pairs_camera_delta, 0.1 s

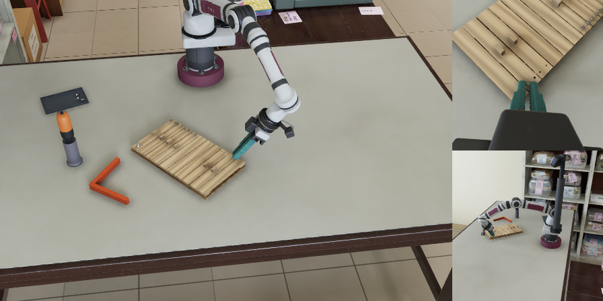R 32 11 1608, -56 60 57, 3 -68 74, 6. Camera 1130, -1 -74 -67

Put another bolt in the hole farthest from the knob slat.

position x=-1 y=+1 z=+1 grip=-6
